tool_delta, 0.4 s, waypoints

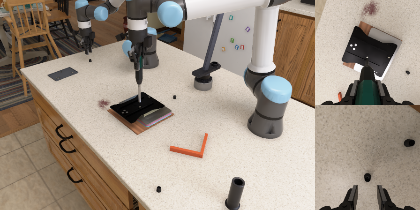R -430 680 1600, 1 100 0, 34 0 94, 32. L -73 487 1014, 0 100 0, 41 0 91, 28. Camera 761, 1 57 82, 100 -1 0

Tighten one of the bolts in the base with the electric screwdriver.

R500500500 L500500510500500500472
